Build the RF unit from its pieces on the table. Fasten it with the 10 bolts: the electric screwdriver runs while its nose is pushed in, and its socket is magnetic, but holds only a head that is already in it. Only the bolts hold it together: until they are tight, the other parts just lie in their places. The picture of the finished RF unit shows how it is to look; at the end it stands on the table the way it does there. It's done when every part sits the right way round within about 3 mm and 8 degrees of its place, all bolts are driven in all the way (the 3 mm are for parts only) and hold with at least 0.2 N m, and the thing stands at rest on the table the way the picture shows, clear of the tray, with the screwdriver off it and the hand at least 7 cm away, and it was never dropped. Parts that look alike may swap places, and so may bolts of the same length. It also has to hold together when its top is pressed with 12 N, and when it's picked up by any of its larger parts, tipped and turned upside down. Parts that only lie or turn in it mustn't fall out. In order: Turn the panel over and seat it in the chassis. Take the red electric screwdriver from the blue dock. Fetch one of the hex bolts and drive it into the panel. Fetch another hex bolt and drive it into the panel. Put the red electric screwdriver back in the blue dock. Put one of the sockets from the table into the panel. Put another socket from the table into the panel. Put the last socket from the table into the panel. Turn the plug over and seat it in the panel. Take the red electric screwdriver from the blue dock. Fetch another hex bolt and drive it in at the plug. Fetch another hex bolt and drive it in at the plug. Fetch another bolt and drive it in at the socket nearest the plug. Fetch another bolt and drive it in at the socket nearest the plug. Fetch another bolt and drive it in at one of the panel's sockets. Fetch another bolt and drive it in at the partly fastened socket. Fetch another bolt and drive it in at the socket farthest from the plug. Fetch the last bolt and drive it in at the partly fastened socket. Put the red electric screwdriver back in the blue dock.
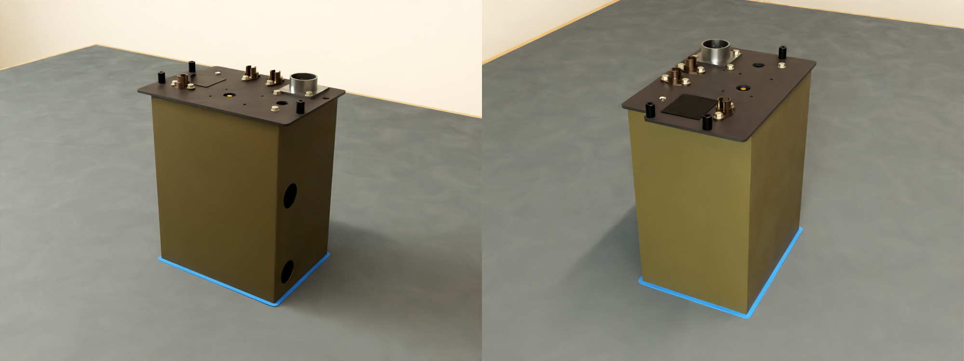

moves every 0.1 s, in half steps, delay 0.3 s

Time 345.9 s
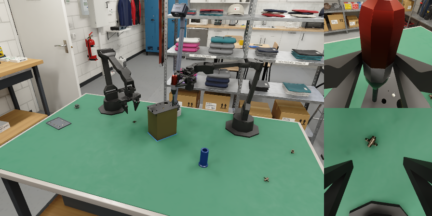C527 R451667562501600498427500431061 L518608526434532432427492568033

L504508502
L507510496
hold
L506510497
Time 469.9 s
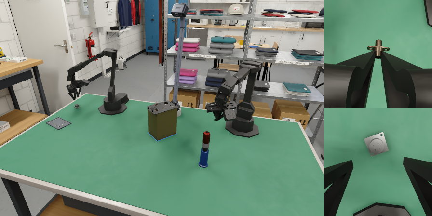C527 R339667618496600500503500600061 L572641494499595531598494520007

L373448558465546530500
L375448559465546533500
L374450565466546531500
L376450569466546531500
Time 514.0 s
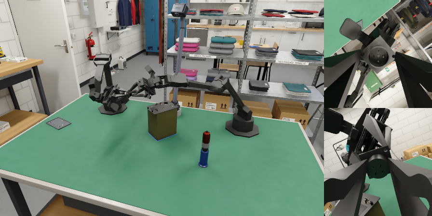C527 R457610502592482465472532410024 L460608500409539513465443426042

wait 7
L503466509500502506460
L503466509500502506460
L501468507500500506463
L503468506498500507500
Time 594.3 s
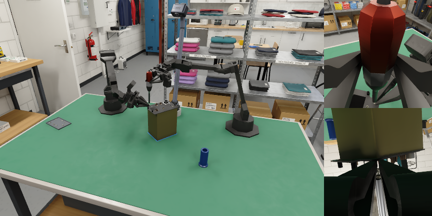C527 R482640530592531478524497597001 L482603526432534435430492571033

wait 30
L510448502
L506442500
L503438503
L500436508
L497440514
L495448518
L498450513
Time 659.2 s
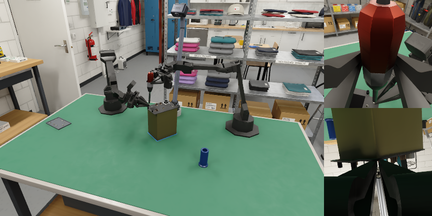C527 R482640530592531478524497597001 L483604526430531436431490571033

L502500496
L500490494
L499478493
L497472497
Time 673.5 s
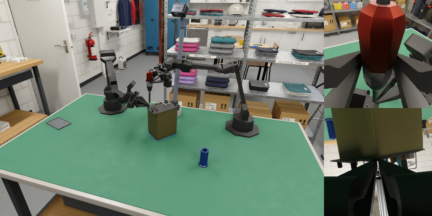C527 R482640530592531478524497597001 L482603526431534436430492571033

L503434494
L503440494
hold
hold
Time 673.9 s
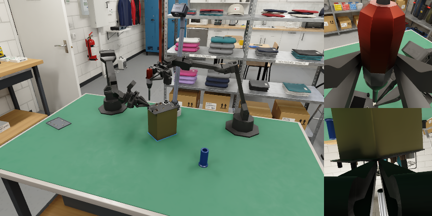C527 R482640530592531478524497597001 L482599526431534436430492571033

hold
hold
hold
hold
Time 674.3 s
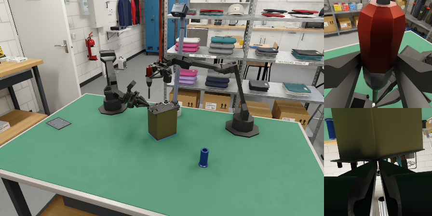C527 R482640530592531478524497597001 L482596527431534436430492571033

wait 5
R497492500
R486468499496500498500
R467450500493500498500
R438448503487498501500
R409456502478494509500
R391480497470488520500
R380504491463484531500
R377524491465480538500
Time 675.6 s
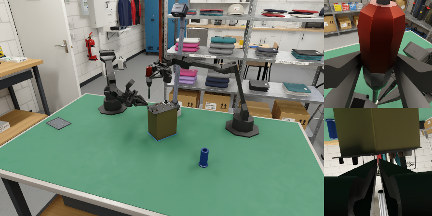C527 R479637531592532479523498597001 L482596527431534436430492571033

R376532490466480540500
R374536491470482541500
R373540492474482540500
R371542497482484539500
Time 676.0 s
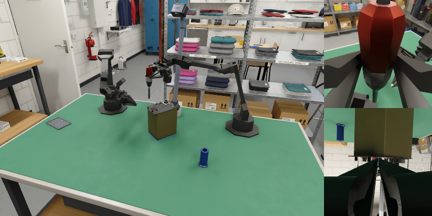C527 R461639531589542480515515598001 L482596527431534436430492571033

R370540501484484539500
R370538504487486536500
R370536506489488535500
R368536508492488535500
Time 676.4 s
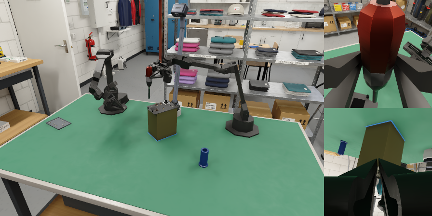C527 R441647530579558483500529596001 L482596527431534436430492571033

R367534509494490535500
R365534511494490535500
R367532512496490534500
R364532515496490534500
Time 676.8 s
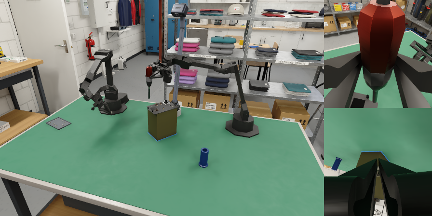C527 R421655532568572485486532594001 L482596527431534436430492571033

R362530516496492534500
R362528519497492532500
R363524520497492532500
R363524520497492532500
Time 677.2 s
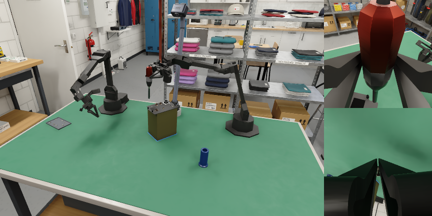C527 R401661535555583488475530592001 L482596527431534436430492571033

R362522522497492532500
R360522523499490534500
R359520527499490534500
R360518532499488534500
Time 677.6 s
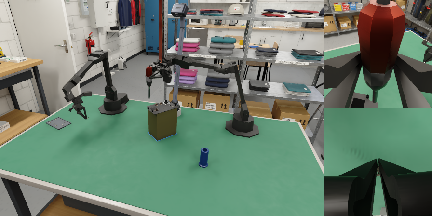C527 R381667539541591490466525591001 L482596527431534436430491571033

R360518534499488534500
R360516537500488533500
R361514536500488533500
R367510536500488533500
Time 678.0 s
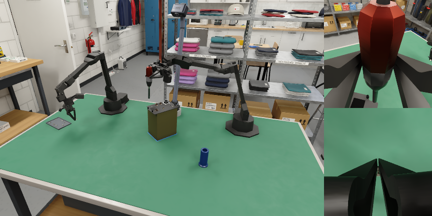C527 R360672544526596493457518589001 L482596527431534436430491571033

R376508534500486533500
R387506531500488530500
R403508528501488524500
R428518523502492517500
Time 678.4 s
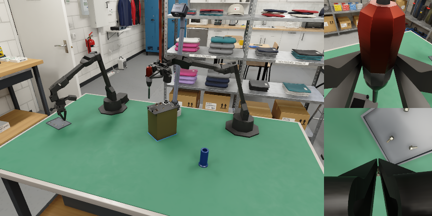C527 R340676551511599496449509585001 L482596527431534436430491571033

R454526515
R476528506
R486522499
R493518498
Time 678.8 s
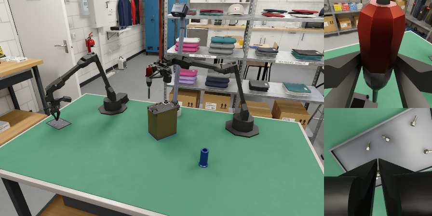C527 R326679556499600497443502582001 L482596527431534436430491571033

R494512500
hold
hold
hold
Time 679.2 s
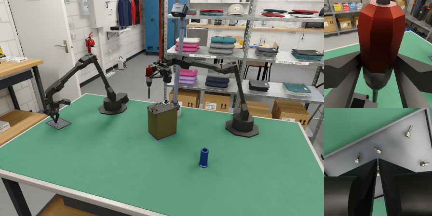C527 R324684557497600498442500581001 L482596527431534436430491571033

hold
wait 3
R496494501499500501515
R496494501499500501509
hold
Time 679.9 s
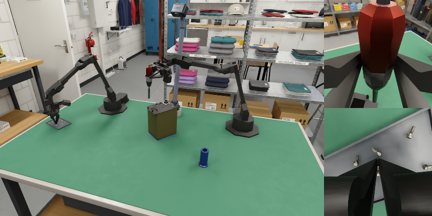C527 R323686557497600498442500581001 L482596526431534436430491571033

hold
hold
hold
hold
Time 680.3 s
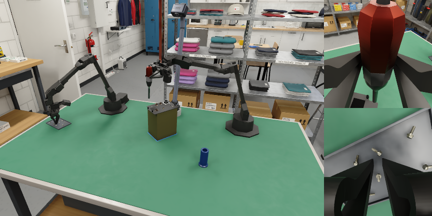C527 R324686557497600498442500581010 L482596526431534436430491571033

hold
R496494501
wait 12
R494490500
R490468495497500506500
R485446492495500507500
R483438491
R481440491
R487470495495502507500
R494498500498502504500
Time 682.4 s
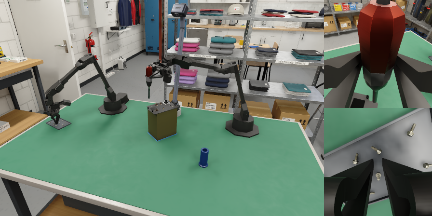C527 R324685557498600499442500581010 L482596526431534436430491571033

R494504500
hold
R497500500499500501500
hold
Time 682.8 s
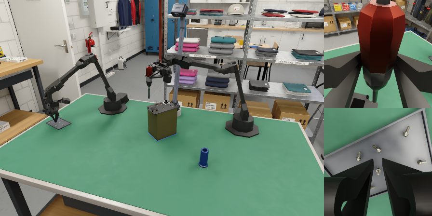C527 R323682557497600498442500581010 L482596526431534436430491571033

hold
R497494500
hold
hold
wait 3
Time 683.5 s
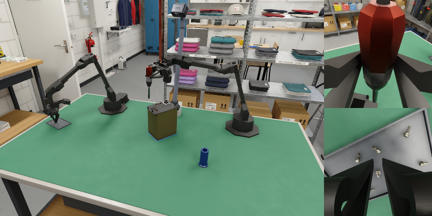C527 R323683557497600498442500582010 L482596526431534436430491571033

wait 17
R501496499499492501500
R506500497500486503500
R509506497500484503500
R507510496499486501500
R504510496
R502508496499496501500
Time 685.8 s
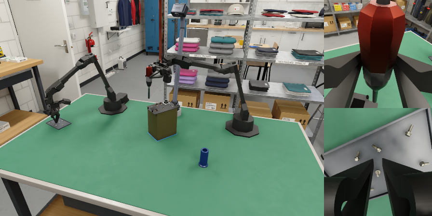C527 R324684557497600498439500579010 L482596526431534436430491571033

R500504497
hold
hold
hold
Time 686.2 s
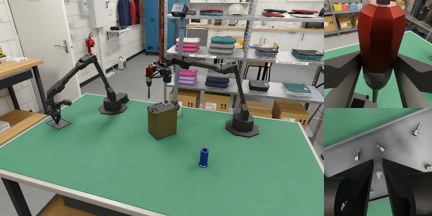C527 R325686557497600498436500577010 L482596526431534436430491571033

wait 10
R499492499
R499486499499500501489
R499484499
hold
R493484504500500503500
hold
hold
hold
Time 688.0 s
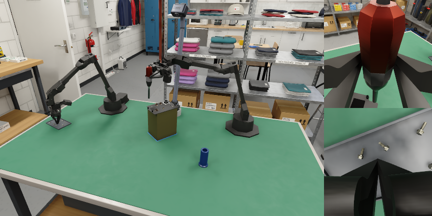C527 R326686557498600498435500576000 L482596526431534436430491571033

hold
hold
hold
hold
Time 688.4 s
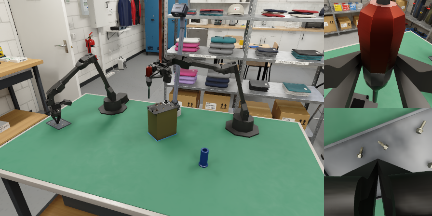C527 R326686557498600498435500576000 L482596526431534436430491571033

hold
hold
hold
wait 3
R490484498498502504514
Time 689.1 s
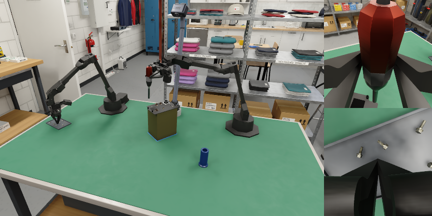C527 R326686557498600499435500576000 L482596526431534436430491571033

R490484498498502504509
hold
hold
hold
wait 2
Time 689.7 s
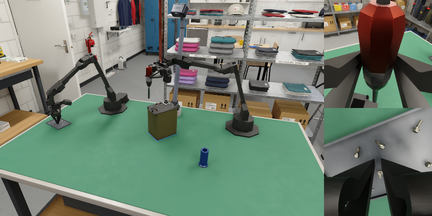C527 R326686558498600499436500577008 L482596526431534436430491571033

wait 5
R492480494
R489458491496500504500
R488432492495500507500
R490404498494502508500
R498386507493506510540
R513380520495508507540
R526380531496510504540
R531388534496510504540
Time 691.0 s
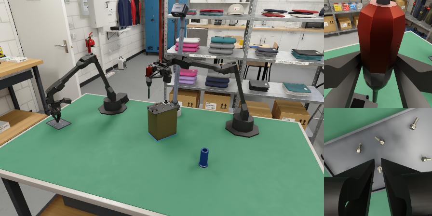C527 R326682558499600500436500577008 L482596526431534436430491571033

R534400534496510504537
R531414531497510506500
R529426528497508506500
R522438523
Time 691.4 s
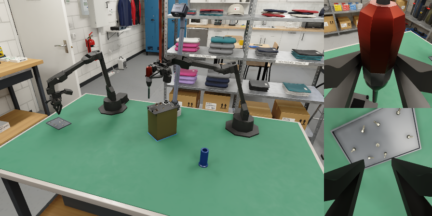C527 R330666562498600499438500579037 L482596526431534436430491571033

R518450519496504504500
R509462513
hold
hold
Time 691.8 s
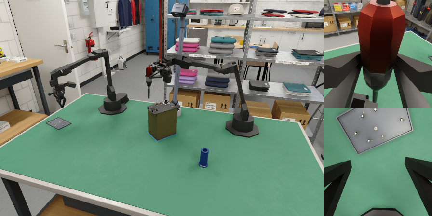C527 R335656566498600499441500581065 L482596526431534436430491571033

hold
R499484501497502506500
hold
hold
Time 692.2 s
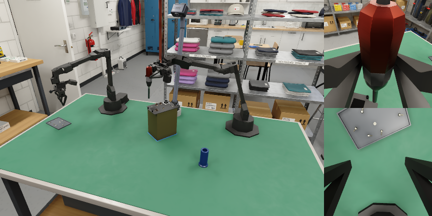C527 R336654567498600498442500582065 L481596526431534436430491571033

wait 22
R499486499498496504500
R499496493498482504500
R498506486500464503500
R499516479500444503500
R500526473501430501500
R500528470500420503500
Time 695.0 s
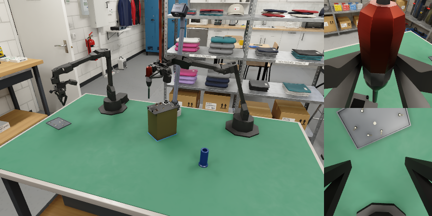C527 R336654567498600498439500579065 L481596526431534436430491571033

R500532470500414503460
R498532469501412504460
R498534469501410504460
R501534469501410504460
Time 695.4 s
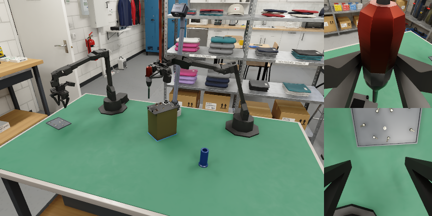C527 R336658564498600498413499550065 L481596526431534436430491571033

R501532469501410504468
R503532470501410504500
R503532470501408504500
R504534472501408504500
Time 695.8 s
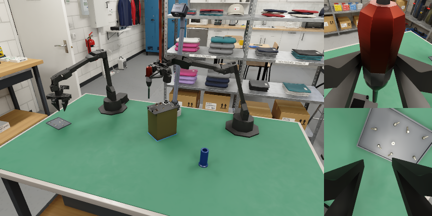C527 R336664560498600498400498501029 L481596526431534436430491571033

R504534472500410503500
R507534472500412503500
R507532472500414503500
R507530475501420504500
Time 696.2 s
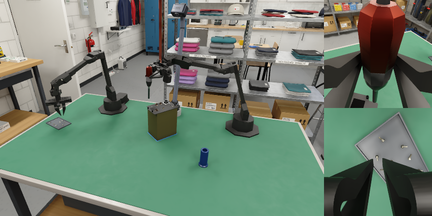C527 R337670556497600498413497451011 L481596526431534436430491571033

R507526475501430504500
R506526480500442503500
R505528485500454503500
R502530490500470503500
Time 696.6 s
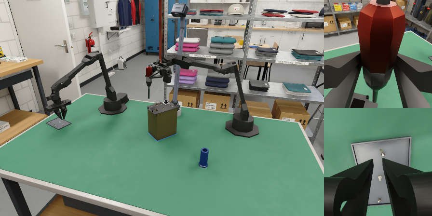C527 R338676552497600498445497417011 L481596526431534436430491571033

R502528493
R500518494
hold
hold
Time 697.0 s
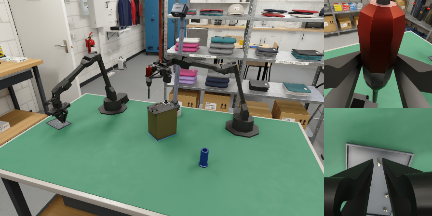C527 R338681551497600498466497406011 L481596526431534436430491571033

hold
hold
hold
hold
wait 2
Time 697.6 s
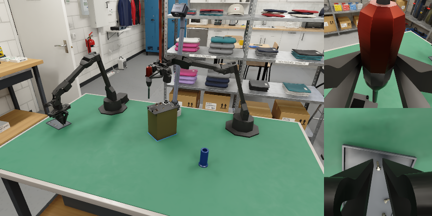C527 R338683550497600498467497406011 L481596526431534436430491571033

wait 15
R500498494499502501500
R502506496497510500500
R503510494499514499500
R503512494
R502510496499508501500
R499508496
R499506496
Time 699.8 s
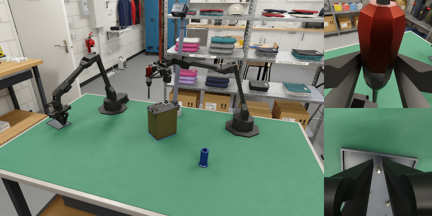C527 R339685550498600498462497407011 L481596526431534436430491571033

R499502496499500501500
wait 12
R500500497
R500492497
R500488497499500501489
R500486497
hold
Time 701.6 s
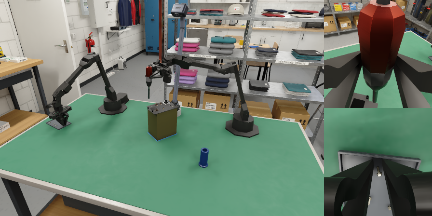C527 R339686550498600498460497408010 L481596526431534436430491571033

hold
hold
hold
hold
